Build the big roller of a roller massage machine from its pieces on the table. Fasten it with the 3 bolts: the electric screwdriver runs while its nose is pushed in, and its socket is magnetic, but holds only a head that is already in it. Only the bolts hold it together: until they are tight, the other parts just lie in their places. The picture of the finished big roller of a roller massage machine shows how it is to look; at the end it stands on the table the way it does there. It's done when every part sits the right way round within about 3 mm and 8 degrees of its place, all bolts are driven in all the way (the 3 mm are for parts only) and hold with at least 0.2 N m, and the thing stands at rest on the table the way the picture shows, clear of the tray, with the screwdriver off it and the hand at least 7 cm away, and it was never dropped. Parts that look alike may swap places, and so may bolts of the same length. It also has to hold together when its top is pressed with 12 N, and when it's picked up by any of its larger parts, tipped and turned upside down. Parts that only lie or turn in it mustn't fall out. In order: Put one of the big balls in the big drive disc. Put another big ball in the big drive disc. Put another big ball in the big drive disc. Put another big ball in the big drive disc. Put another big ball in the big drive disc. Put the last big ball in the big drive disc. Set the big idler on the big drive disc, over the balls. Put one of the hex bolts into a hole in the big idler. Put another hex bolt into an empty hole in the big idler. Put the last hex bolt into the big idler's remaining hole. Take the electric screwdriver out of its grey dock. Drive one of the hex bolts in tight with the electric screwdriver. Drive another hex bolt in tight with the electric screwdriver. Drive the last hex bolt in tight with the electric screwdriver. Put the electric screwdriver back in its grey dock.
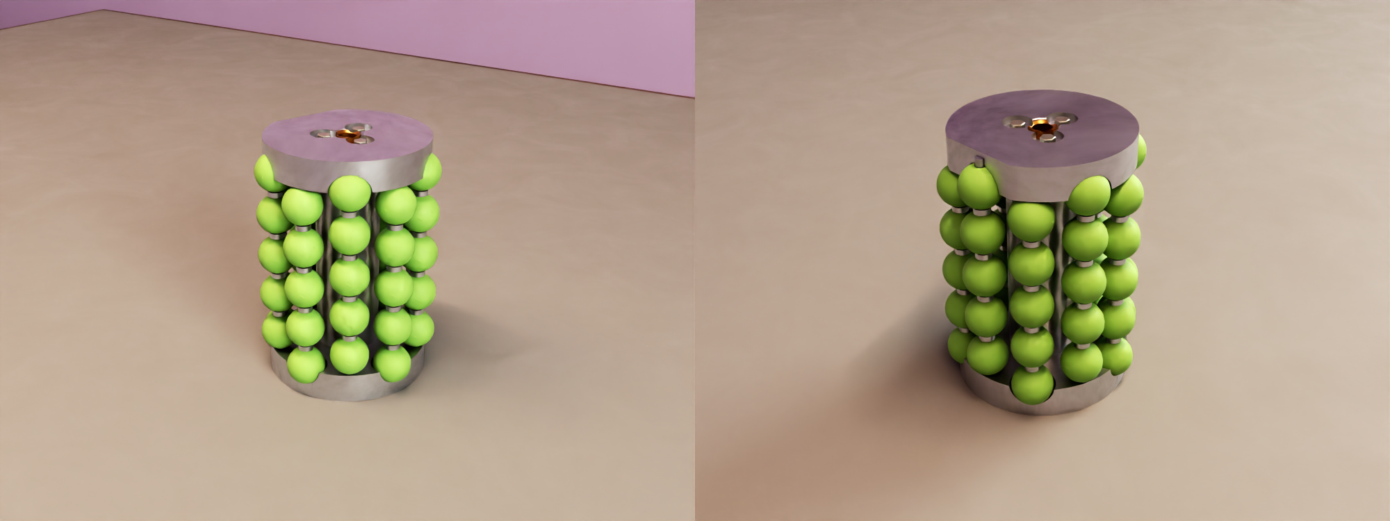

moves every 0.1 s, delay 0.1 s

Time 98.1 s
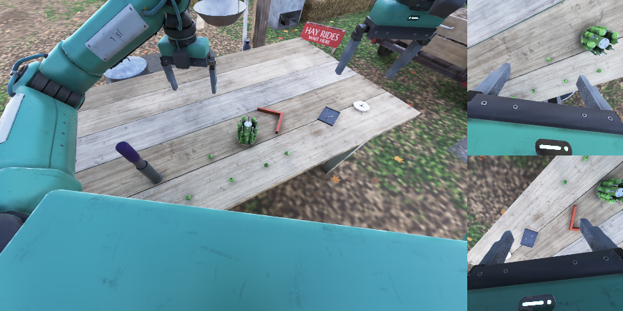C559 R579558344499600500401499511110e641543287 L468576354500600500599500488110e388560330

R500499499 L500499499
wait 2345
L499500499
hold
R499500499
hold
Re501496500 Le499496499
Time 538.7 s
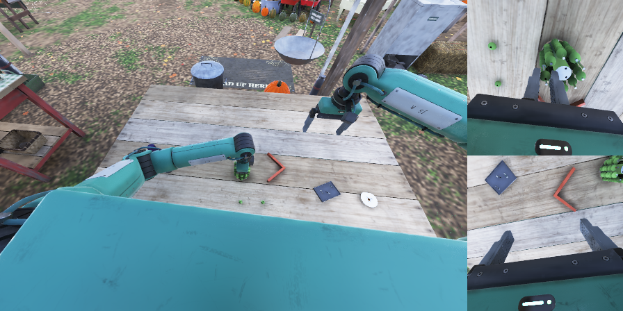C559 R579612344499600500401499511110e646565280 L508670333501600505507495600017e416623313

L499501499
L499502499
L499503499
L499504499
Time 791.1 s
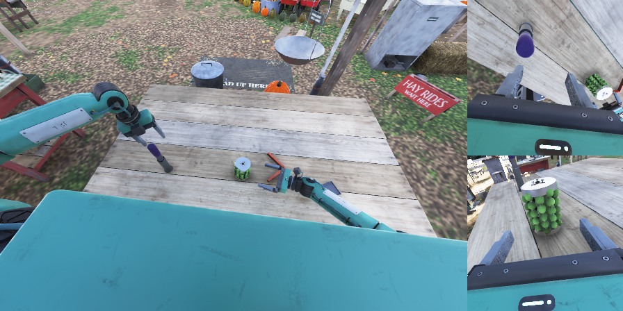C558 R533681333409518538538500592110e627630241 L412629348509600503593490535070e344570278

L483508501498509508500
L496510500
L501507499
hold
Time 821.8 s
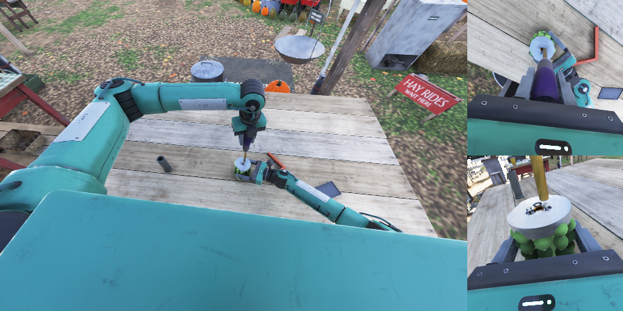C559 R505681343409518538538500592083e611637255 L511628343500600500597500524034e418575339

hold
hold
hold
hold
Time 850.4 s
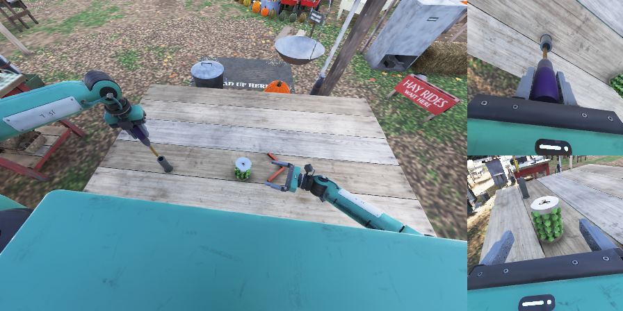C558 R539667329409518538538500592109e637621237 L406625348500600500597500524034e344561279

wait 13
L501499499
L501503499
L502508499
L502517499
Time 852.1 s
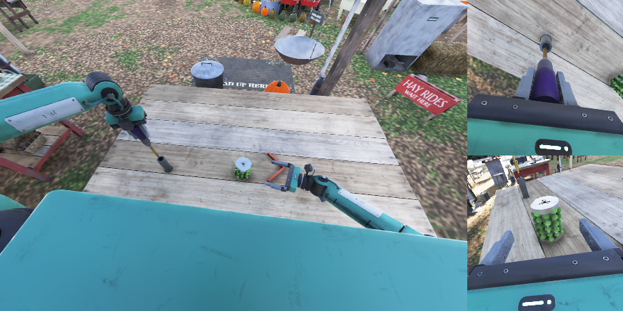C558 R539667329409518538538500592109e637621237 L406627348500600500597500524034e344561279

L503525499
L502532499
L501535499
L500535499
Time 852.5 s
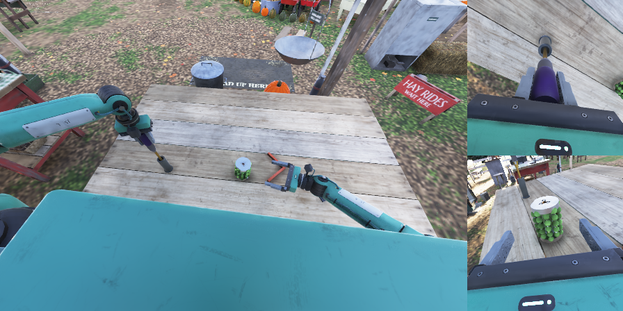C558 R539667329409518538538500592109e637621237 L406640349500600500597500524034e345564281

L499533498e504506507
L500527498
L501520499
L501515499
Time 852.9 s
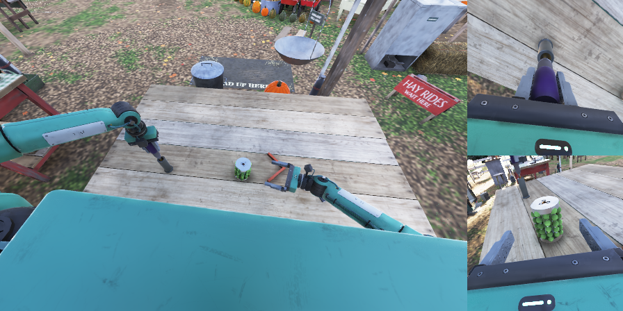C558 R539667329409518538538500592109e637621237 L406653348500600500597500524034e347568284

L500512500
L500509500
L501506499
L501504499
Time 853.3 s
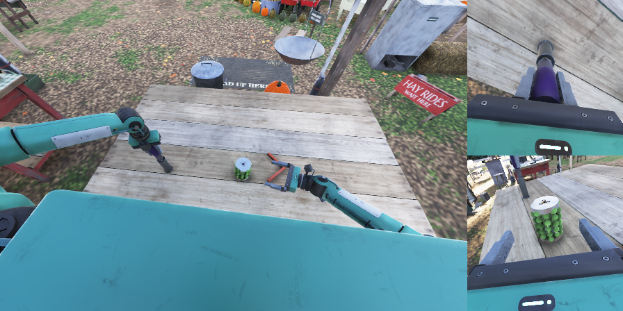C558 R539667329409518538538500592109e637621237 L406658349500600500597500524034e347569285

L501502498
L500500499
hold
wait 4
L500500499500500500530
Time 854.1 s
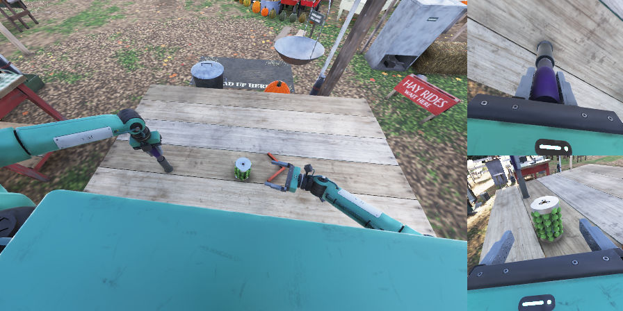C558 R539667329409518538538500592109e636621237 L406659349500600500597500524034e347570285

hold
hold
hold
hold
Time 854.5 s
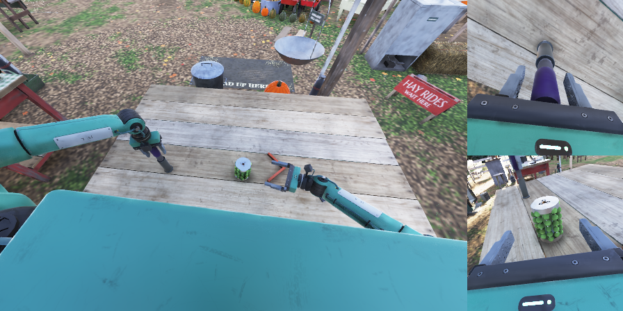C558 R539667329409518538538500592109e636621237 L406659349500600500597500524064e347570285

L501496498
L501491498
L500483498
L500475498
L500467499
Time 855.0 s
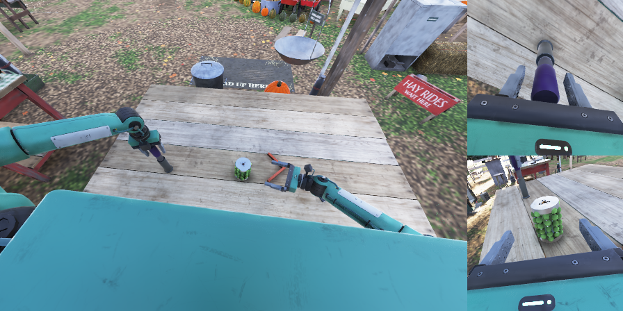C558 R539667329409518538538500592109e636621237 L406655348500600500597500524064e346568283

L501461500
L501461500
L501467500
L501476500
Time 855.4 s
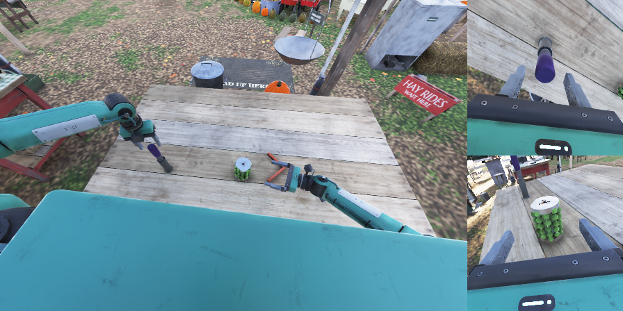C558 R539667329409518538538500592109e636621237 L406639349500600500597500524064e345564281

L500485499
L500492499
hold
hold
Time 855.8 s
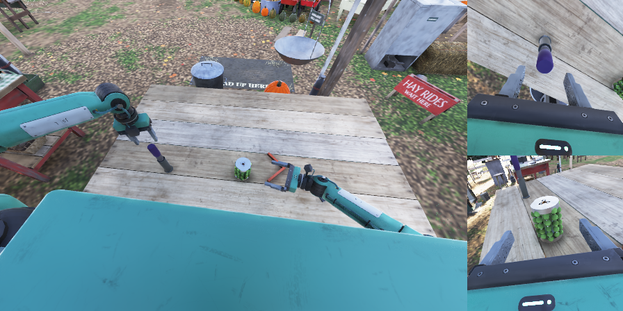C558 R539667330409518538538500592109e636621237 L406634349500600500597500524064e345563281

hold
hold
hold
hold
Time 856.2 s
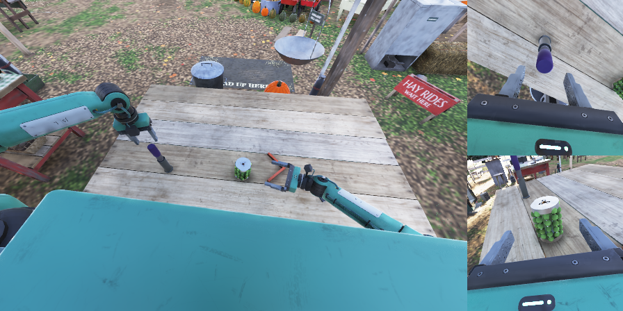C558 R539667329409518538538500592109e636621237 L406634349500600500597500524064e345563281

hold
hold
hold
hold
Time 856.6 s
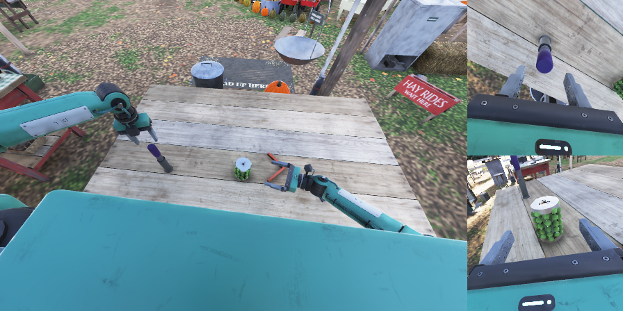C558 R539667329409518538538500592109e636621237 L406634349500600500597500524064e345563281

done
